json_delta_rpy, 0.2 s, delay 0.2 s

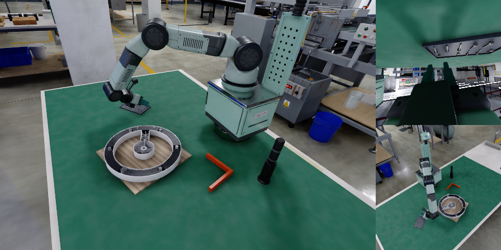R 324 -376 45, -74 -29 -60, 44 -89 -11, 26. Camera 659 572 616, -45 -68 -58, -85 52 6

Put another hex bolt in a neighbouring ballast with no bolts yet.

{"arm": {"position": {"x": -0.8, "y": -1.4, "z": -3.0}, "grip": 0.11}}
